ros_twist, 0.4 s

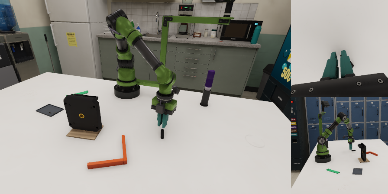R 306 286 38, 0 0 -100, 27 96 0, 12. Camera 877 353 468, -86 -22 -47, -26 96 3

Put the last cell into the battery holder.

twist: {linear: {x: 0.061, y: 0.010, z: 0.000}, angular: {x: -0.01, y: -0.02, z: -0.64}}
gripper: {position: 0.004}
